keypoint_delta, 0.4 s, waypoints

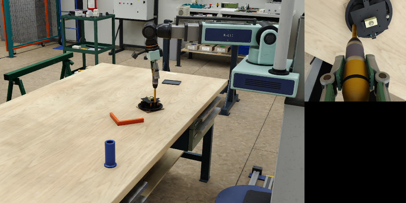R 28 532 1890, 15 99 6, -28 -2 96, 30. Base. Camera 1488, 1 34 94, 100 -2 0

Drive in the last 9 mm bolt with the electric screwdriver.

R489501540501494494518501436 B500500500
